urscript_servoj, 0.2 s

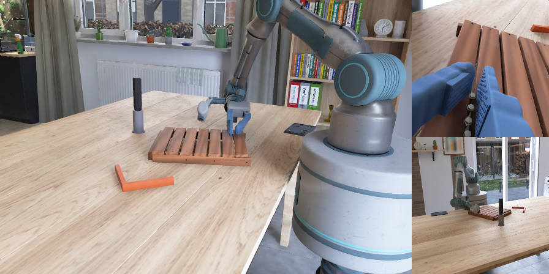R joints 37 58 94 31 92 15, 420 -128 57, -30 88 -38, 95 32 0, 8. Torso joints 117. Base. Camera 66 942 405, 37 -87 -32, -92 -40 3
servoj([0.6380, 1.0131, 1.6399, 0.5405, 1.5990, 0.2617])
rq_move(232)
set_torso([0.117])
set_base([0.000, 0.000, 0.0000])

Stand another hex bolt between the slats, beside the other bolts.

servoj([0.6378, 1.0060, 1.6404, 0.5408, 1.6045, 0.2653])
rq_move(230)
